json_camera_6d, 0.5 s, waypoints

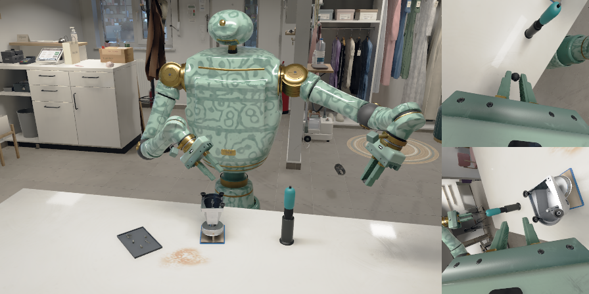R -18 87 1274, 67 71 -20, -61 68 39, 30. L 432 96 1126, -37 84 40, -16 -48 86, 18. Base. Camera 735, 0 -94 -35
{"right": {"position": [-0.018, 0.087, 1.274], "rotation": [-0.416, 0.145, -0.898, -0.613, 0.685, 0.394], "gripper": 0.030}, "left": {"position": [0.432, 0.096, 1.126], "rotation": [-0.916, -0.256, -0.309, -0.158, -0.479, 0.864], "gripper": 0.018}, "base": [0.000, 0.000, 0.000]}

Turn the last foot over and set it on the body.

{"right": {"position": [-0.026, 0.068, 1.263], "rotation": [-0.651, 0.589, -0.479, -0.190, 0.484, 0.854], "gripper": 0.030}, "left": {"position": [0.331, 0.057, 1.141], "rotation": [-0.657, -0.295, -0.694, -0.321, -0.723, 0.612], "gripper": 0.016}, "base": [0.000, 0.000, 0.000]}
